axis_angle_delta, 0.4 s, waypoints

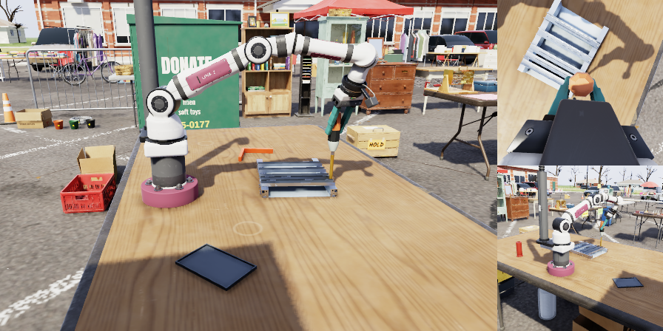R 507 -29 194, -11 41 -90, 97 26 0, 34. Camera 49 -1078 455, 17 93 -32, 98 -18 0

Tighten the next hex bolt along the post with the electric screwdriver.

position: 0.0 0.0 -0.5; rotation: -0.38 -0.92 -0.07 0.1; gripper: 0.1
